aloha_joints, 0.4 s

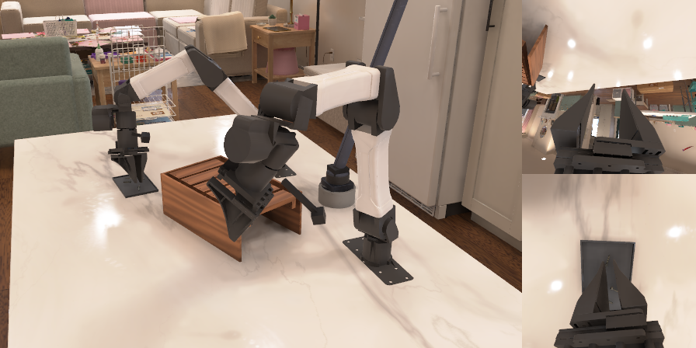R joints -9 41 74 64 69 60, 492 -271 794, 7 35 -94, 92 33 19, 14. L joints -24 10 78 73 58 -59, 415 396 957, 46 -38 -80, 65 76 1, 45. Camera 699 1231 1443, -33 -86 -40, -93 36 0
[-0.424, 0.180, 1.367, 1.282, 1.008, -1.036, 0.61, -0.155, 0.713, 1.297, 1.112, 1.210, 1.042, 0.19]

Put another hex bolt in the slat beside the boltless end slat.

[-0.424, 0.180, 1.367, 1.282, 1.008, -1.036, 0.61, -0.200, 0.621, 1.497, 1.000, 1.133, 1.518, 0.19]
